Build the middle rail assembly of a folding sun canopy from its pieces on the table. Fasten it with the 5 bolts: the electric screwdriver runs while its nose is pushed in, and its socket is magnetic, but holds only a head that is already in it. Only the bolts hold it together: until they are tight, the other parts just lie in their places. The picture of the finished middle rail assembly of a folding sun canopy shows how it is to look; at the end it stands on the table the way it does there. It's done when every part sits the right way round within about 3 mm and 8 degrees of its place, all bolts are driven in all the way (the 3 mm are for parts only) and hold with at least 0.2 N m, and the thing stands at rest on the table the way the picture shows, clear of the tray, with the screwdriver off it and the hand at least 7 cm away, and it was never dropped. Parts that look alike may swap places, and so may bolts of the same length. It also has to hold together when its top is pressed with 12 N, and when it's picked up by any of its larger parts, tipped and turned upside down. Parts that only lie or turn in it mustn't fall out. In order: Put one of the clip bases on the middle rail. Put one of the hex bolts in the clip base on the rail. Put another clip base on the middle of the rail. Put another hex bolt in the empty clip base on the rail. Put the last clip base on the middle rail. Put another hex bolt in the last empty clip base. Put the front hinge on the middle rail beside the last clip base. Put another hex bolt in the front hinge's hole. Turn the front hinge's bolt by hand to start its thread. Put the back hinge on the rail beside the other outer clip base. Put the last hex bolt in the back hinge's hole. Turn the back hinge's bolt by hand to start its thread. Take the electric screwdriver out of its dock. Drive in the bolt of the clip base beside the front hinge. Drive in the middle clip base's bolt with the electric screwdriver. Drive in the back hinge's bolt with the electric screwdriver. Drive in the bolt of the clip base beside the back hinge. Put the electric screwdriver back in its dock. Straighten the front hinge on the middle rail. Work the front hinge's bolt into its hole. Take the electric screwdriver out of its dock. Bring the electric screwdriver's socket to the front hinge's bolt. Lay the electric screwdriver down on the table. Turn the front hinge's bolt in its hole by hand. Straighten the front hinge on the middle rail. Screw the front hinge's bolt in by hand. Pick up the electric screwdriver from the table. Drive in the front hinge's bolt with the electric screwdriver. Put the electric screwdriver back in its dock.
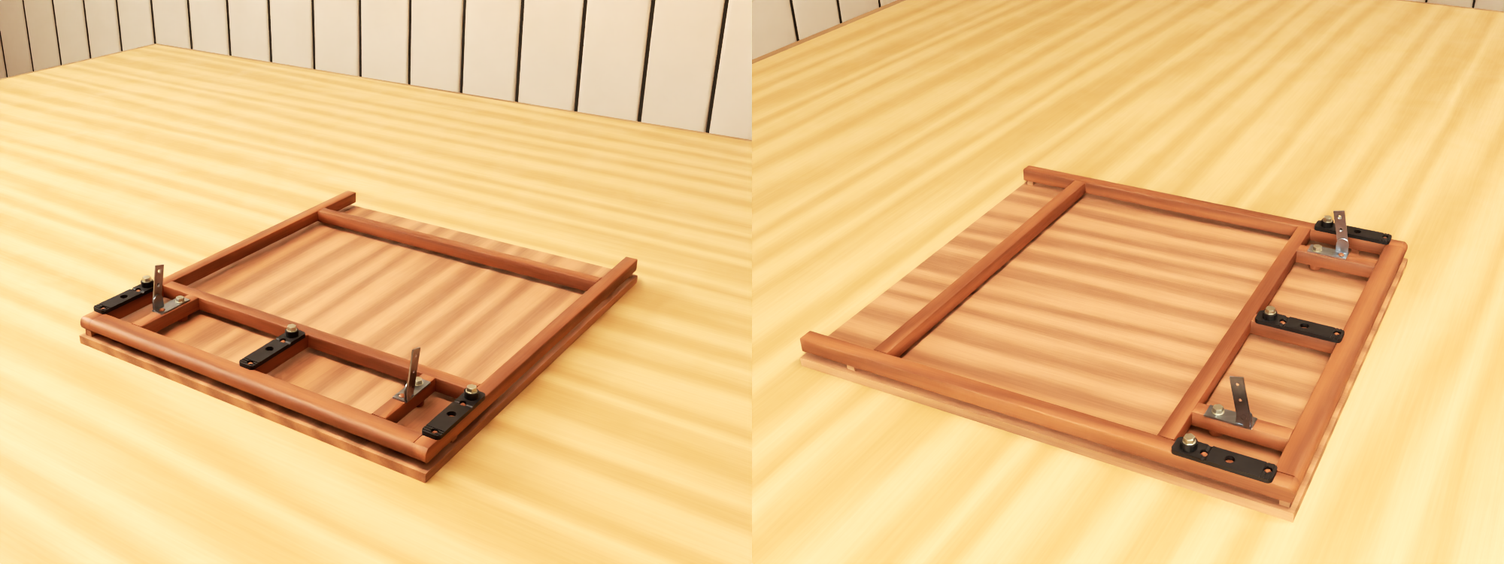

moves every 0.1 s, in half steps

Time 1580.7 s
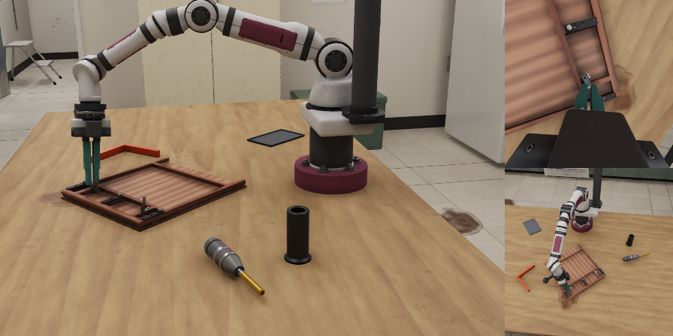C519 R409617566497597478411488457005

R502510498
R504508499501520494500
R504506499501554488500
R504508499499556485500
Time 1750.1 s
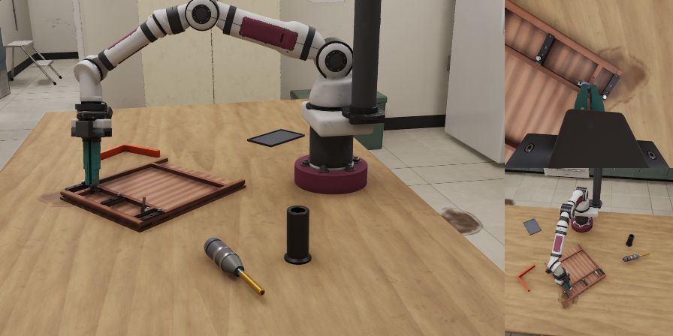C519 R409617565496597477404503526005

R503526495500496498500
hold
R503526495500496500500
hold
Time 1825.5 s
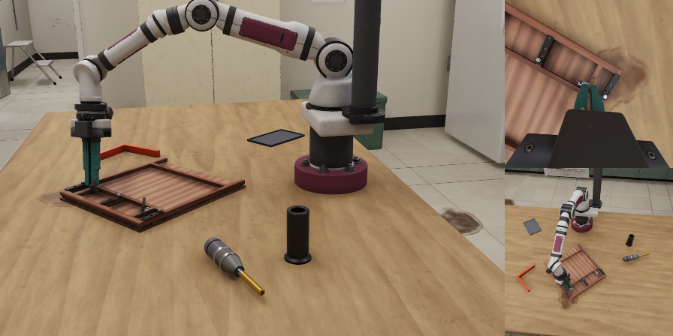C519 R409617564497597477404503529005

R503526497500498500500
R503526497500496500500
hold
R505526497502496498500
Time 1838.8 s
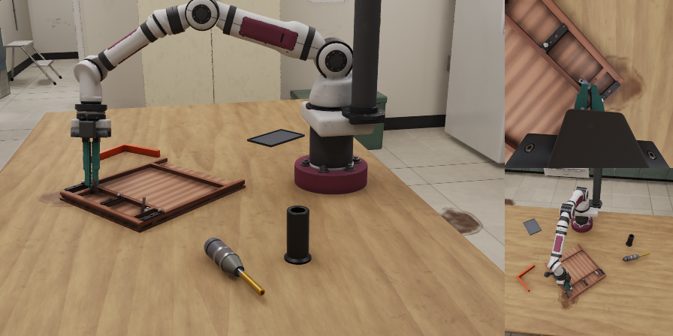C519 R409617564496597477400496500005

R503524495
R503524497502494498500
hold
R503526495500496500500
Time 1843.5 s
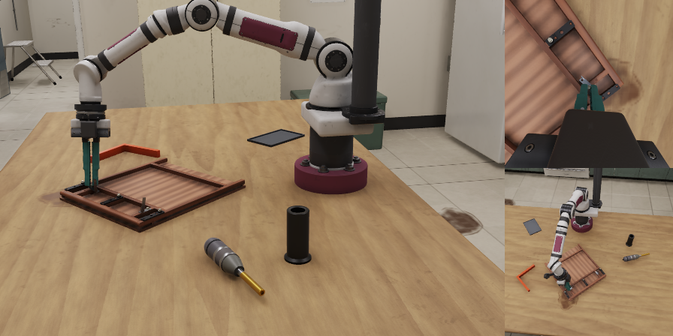C519 R409617564496597477401493490005

hold
hold
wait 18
R505526497500498498500
R505526497502496498500
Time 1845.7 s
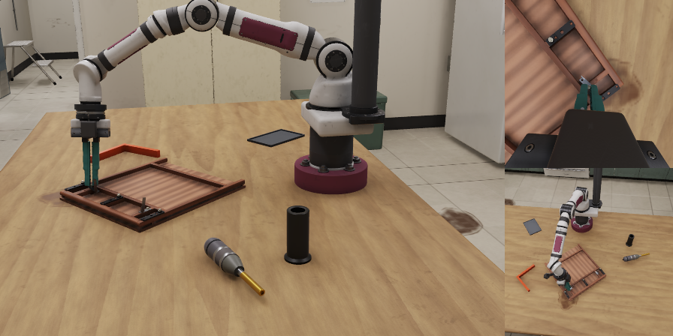C519 R409617564496597477401493489005

hold
R505524497502496498500
hold
R505526497502494500500
hold
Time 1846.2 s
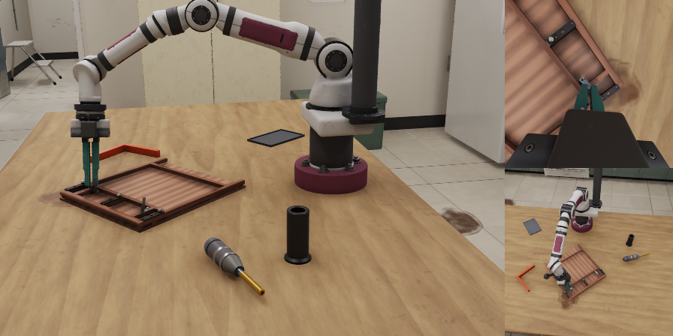C519 R409617564496597477401493487005

hold
R505524497502496498500
R505524497502494498500
hold
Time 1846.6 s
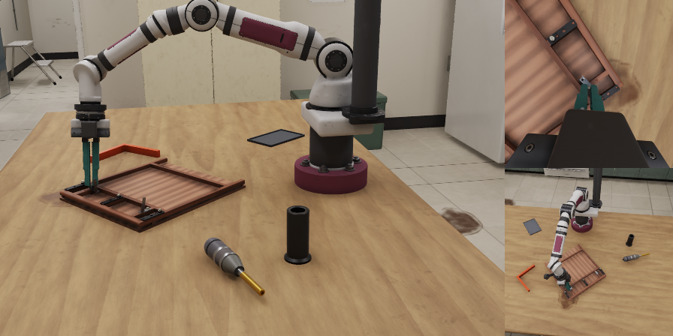C519 R409617564496597477401493485005

hold
R505524495502496500500
R505526495502494500500
hold
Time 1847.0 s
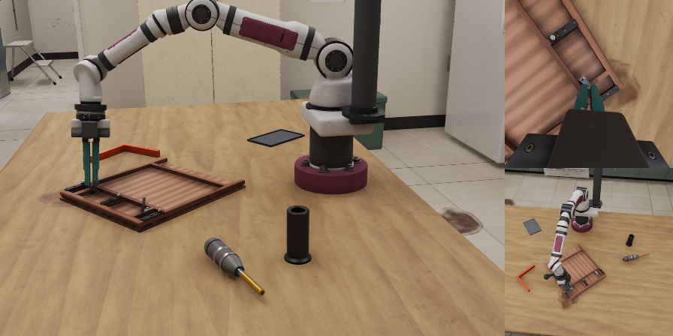C519 R409617564496597477402492484005

R505524497500496498500
R505524497500496498500
hold
R505526497502494498500
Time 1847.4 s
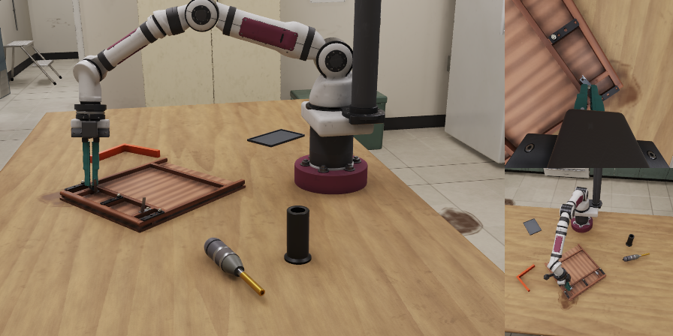C519 R409617564496597477402492482005

hold
hold
hold
hold
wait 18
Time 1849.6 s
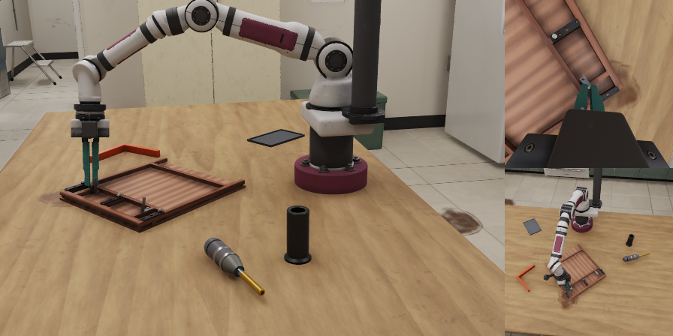C519 R409617564497597477402492481005

R505524497502498500500
R505526497502496500500
hold
R505526495
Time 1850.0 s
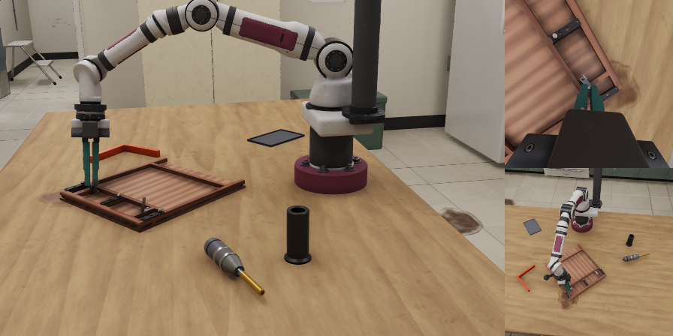C519 R409617564496597477402491480005

R505526495502496498500
hold
R505526495500494498500
hold
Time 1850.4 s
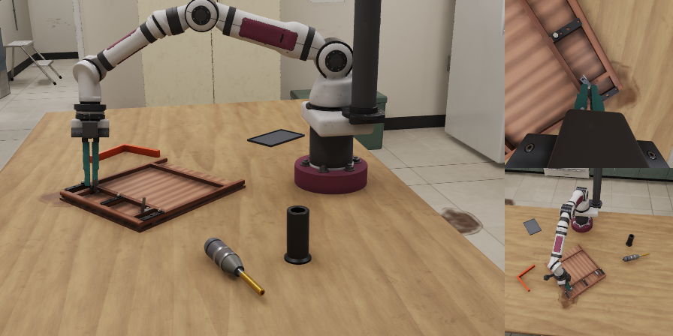C519 R409617564497597477403491478005

R503526495502496500500
R503526495502496500500
hold
R503526497500496500500
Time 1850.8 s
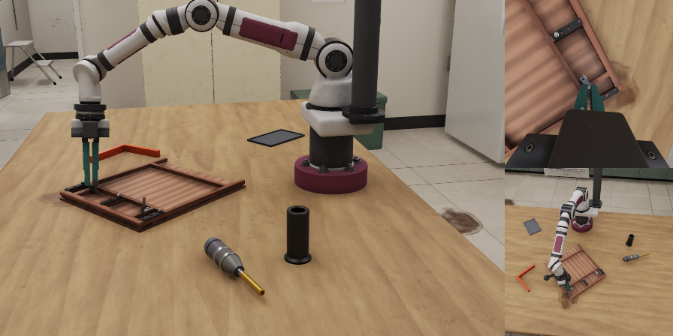C519 R409617564496597477403491477005

R503526497500494500500
hold
R503526497502496500500
R503526497502496500500
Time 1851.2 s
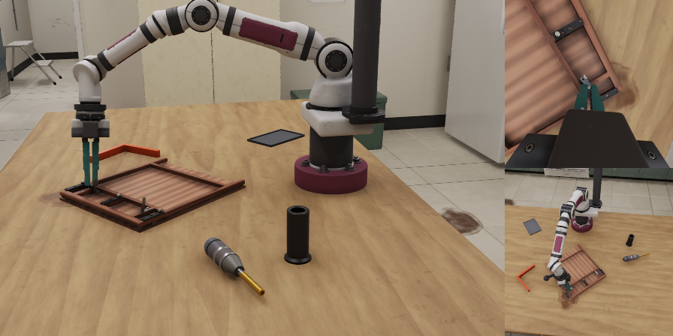C519 R409617564496597477404490475005

hold
R505526497502496498500
R505526497502494500500
hold
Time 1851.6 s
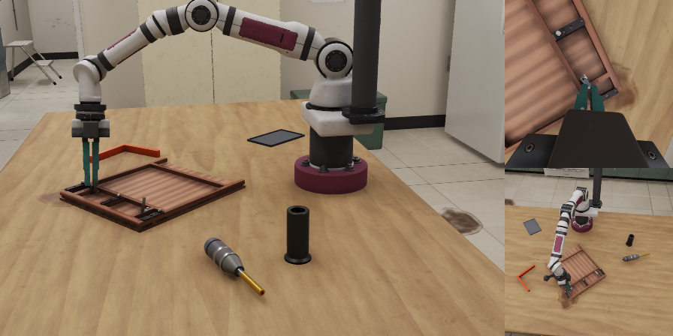C519 R409617564496597477404490473005

hold
hold
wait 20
R505524497502496498500
hold
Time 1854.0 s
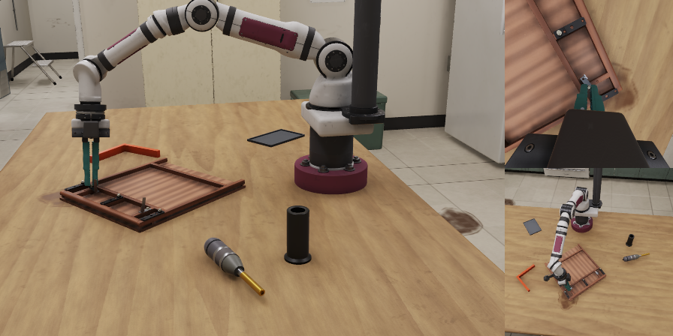C519 R409617564496597477405490472005

R505524497502496498500
hold
R505524495500496500500
R505524495500494500500
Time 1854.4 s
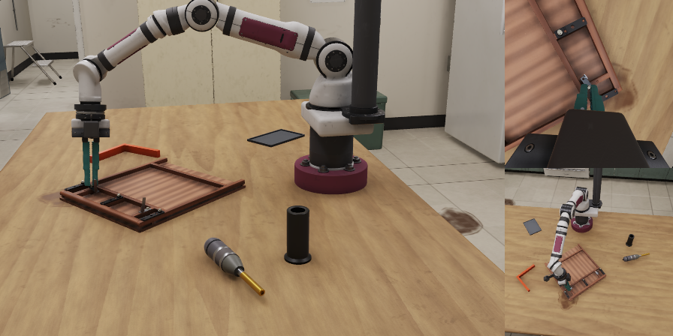C519 R409617564496597477405489470005

hold
R505524495502496498500
R505524495502496498500
hold
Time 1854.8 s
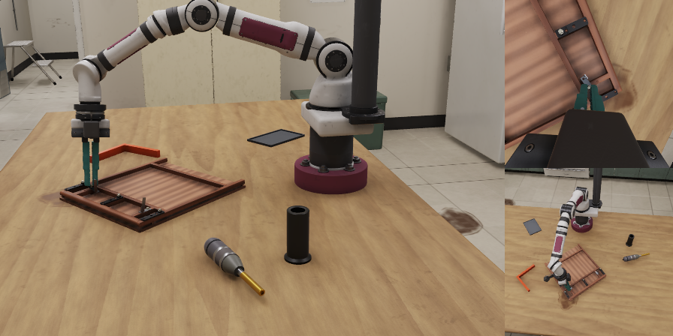C519 R409617564496597478406489469005

R505524497500496498500
R505524495500494500500
hold
R505526495
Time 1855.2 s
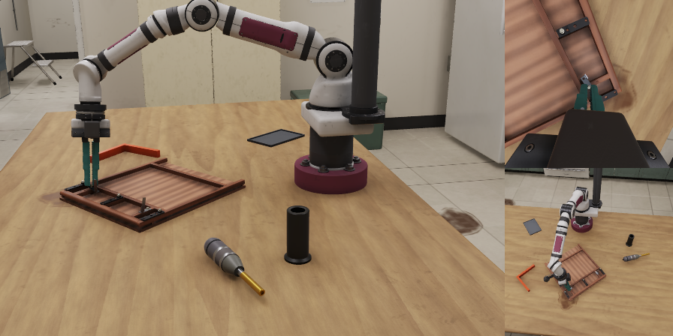C519 R409617564496597477406488467005

R505526495502496498500
hold
R505526497500494498500
hold
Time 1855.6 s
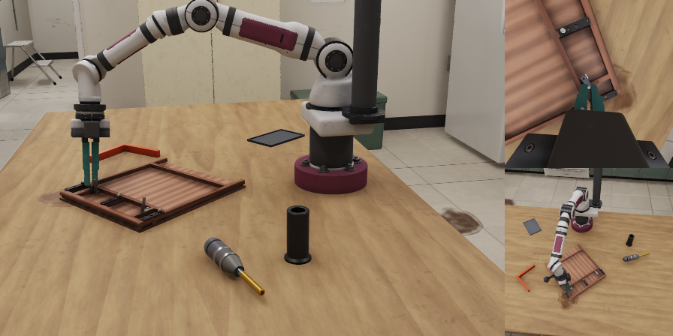C519 R409617564497597477407488465005

hold
R505526495502498500500
hold
hold
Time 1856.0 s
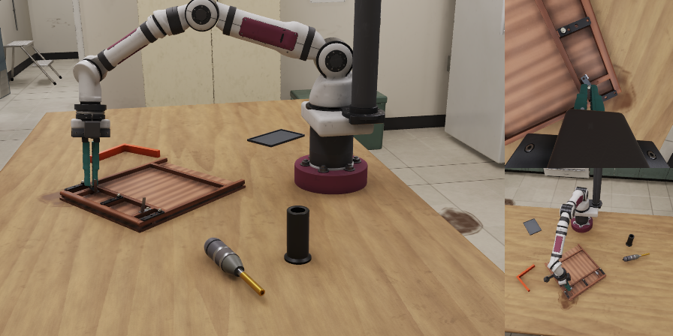C519 R409617564496597477407488465005

hold
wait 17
R505526497500496498500
hold
R505526497502496498500
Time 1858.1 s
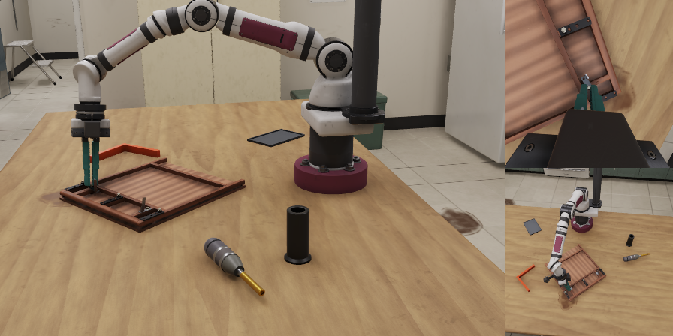C519 R409617564496597477408488464005

R505526497502496498500
R503526497502496500500
R503526497502496500500
hold
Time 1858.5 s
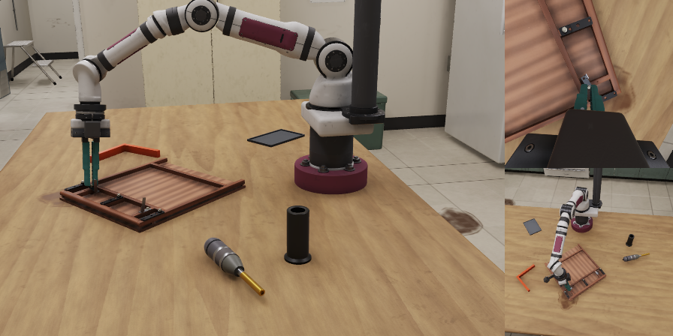C519 R409617564496597477408488463005

R505524497502496498500
R503526497502494500500
hold
R505526497
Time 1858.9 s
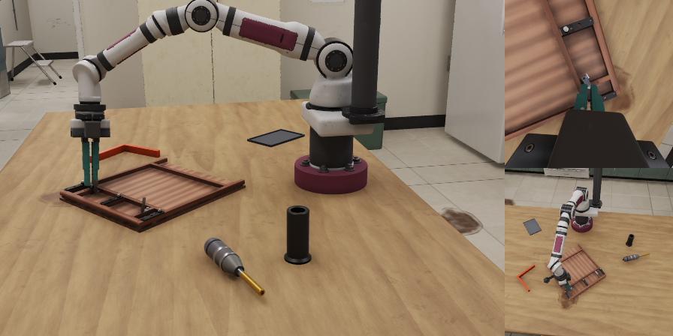C519 R409617564496597477409487461005

R505526497502496500500
hold
R505526497502496498500
R505526497502496498500
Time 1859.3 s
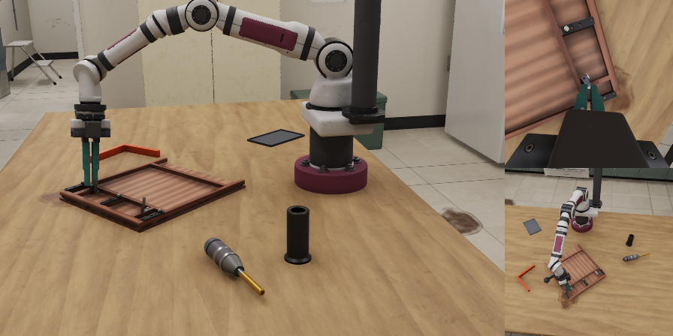C519 R409617564496597477410487459005

hold
R505526497500496500500
R505526497500494500500
hold
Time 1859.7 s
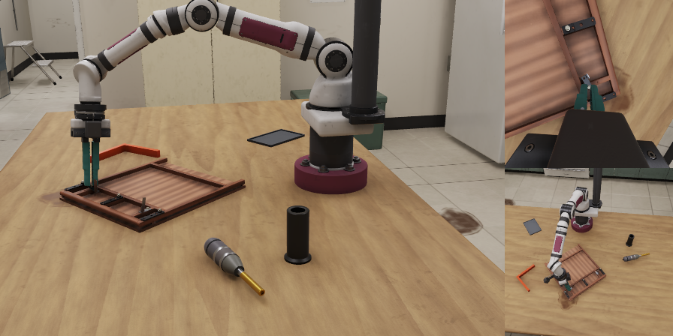C519 R409617564496597477410486458005

R505526497502496498500
hold
hold
hold
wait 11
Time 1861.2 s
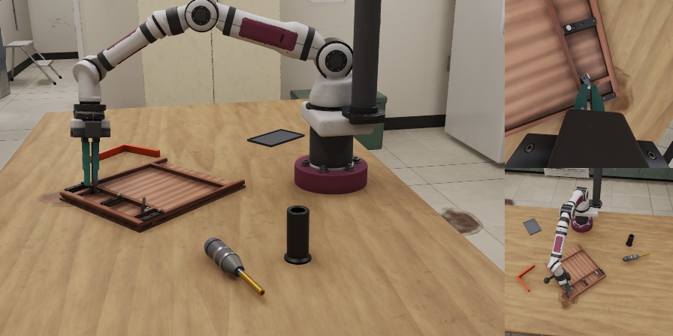C519 R409617564496597477411486457005

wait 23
R505524497502500498509
R506518499
R506510501500502498500
R506508501500522492500
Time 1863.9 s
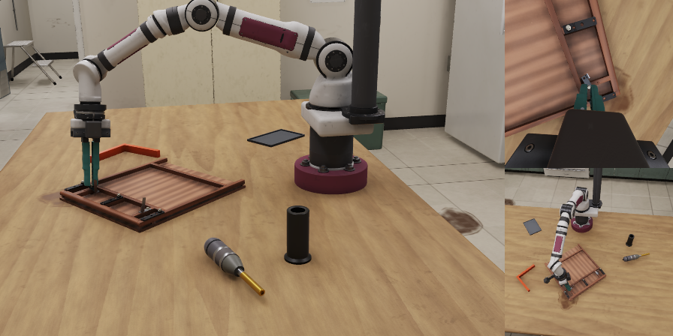C519 R409617564496597477411486457006

R506508499499542485500
R506508499500554484509
R506508499499552485500
R504508499500534490500
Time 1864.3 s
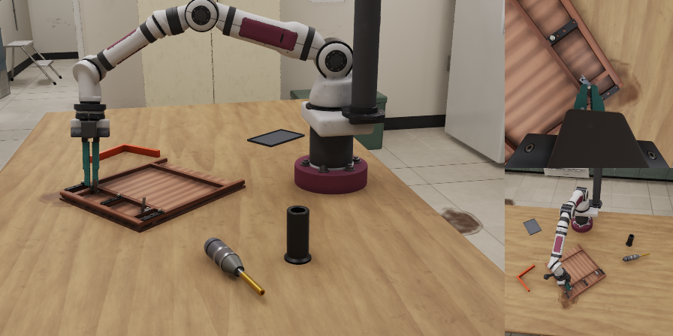C519 R409617564496597477401494489006

hold
R504508499500504498500
hold
hold
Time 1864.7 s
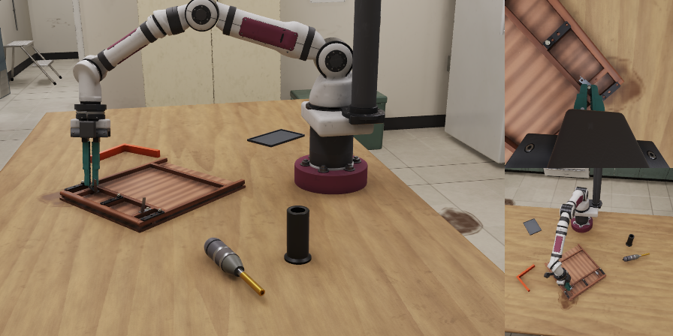C519 R409617564496597478400495496006

hold
R504508499500498498490
hold
hold
hold
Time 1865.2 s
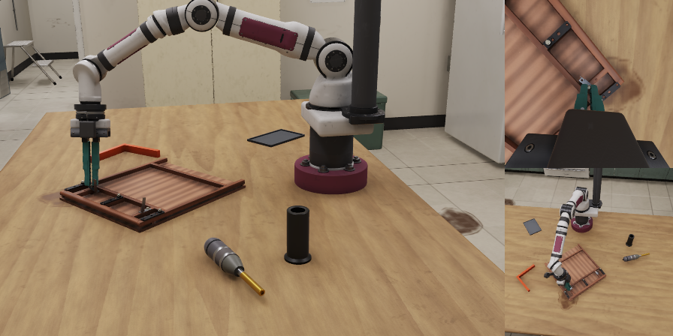C519 R409617564496597477400495495005

R504510499
R504512499
R505516497
R505518497500500498500
R505522497
R505524497
R505526495
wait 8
R505526495500498498500
hold
R505526495500496498500
hold
